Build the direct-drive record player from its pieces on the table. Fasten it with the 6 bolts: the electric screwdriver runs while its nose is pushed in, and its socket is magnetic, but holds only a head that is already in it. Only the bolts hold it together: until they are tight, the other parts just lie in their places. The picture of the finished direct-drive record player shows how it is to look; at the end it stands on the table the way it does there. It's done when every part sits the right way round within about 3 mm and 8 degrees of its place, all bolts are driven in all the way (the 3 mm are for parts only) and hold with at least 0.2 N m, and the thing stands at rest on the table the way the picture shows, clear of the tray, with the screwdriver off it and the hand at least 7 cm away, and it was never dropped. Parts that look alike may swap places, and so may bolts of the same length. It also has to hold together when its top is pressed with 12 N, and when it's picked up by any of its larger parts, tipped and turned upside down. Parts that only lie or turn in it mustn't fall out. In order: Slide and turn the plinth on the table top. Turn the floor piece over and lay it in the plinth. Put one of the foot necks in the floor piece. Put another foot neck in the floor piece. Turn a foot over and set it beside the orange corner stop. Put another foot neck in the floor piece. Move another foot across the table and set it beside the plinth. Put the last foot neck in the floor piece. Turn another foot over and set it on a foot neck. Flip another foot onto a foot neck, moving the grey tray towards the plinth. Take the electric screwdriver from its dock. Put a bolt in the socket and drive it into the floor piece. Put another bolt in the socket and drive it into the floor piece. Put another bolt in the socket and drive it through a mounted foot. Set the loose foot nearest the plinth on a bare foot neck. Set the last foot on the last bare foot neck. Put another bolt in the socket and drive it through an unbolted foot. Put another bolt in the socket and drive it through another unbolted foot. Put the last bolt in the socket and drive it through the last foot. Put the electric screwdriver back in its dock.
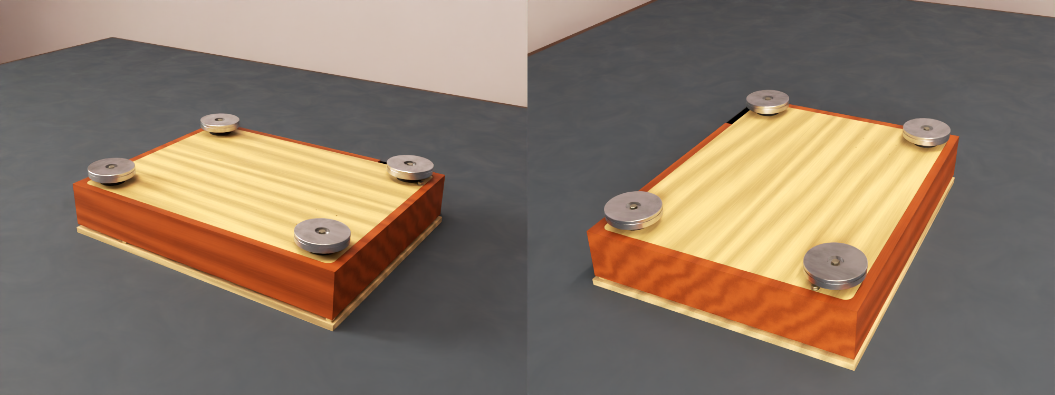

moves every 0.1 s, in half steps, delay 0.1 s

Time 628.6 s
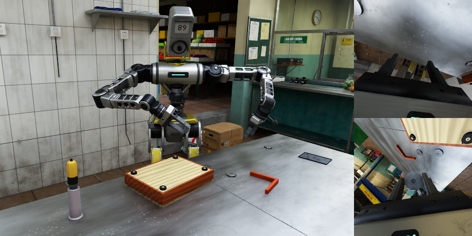C515 R515596557582556491462567564047e410569601 L609625627475594523443505418075e633541678

L565522543507460447500
L568518543503460447500
L568518543497460449500
L566518545493458450500
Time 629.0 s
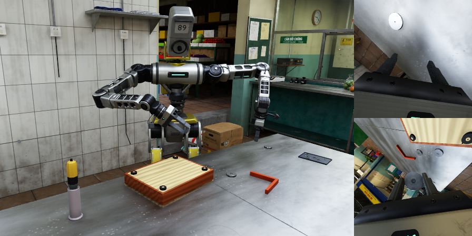C515 R515596557582556491462567564047e410569601 L624630636506597522476523406079e632536683

L565518543488458450500e495486521
L566518545485458450500
L569520545479458451500
L566524545478462457500
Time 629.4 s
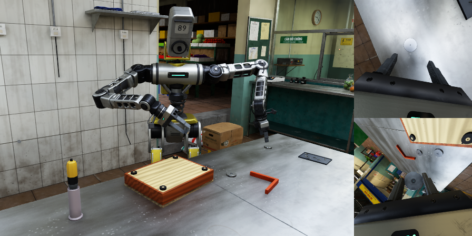C515 R515596557582556491462567564047e410570601 L639634646536592518515513402079e631533686

L548530532482474469500
L528530517488484482500
L512518507494492492500
L504506502
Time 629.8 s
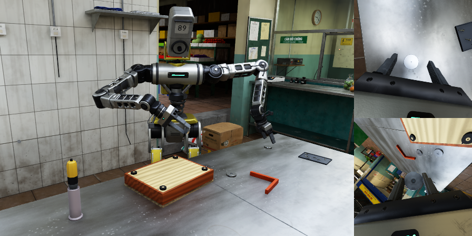C515 R515596557582556491462567564047e410570601 L646639651547587515529500404079e632534685

hold
hold
hold
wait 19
L500500500500500500484
